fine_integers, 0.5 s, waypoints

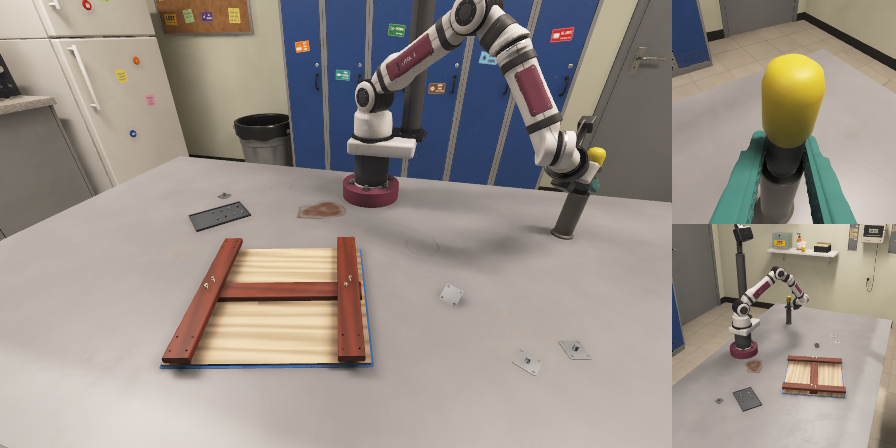R 93 500 133, -66 56 -50, 64 76 0, 30. Camera 867 158 434, -81 -26 -52, -29 96 -2
9301,50025,13295,-7277,-19964,-4206,2954

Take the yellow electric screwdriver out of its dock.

9267,50114,17600,-7272,-19952,-4201,0
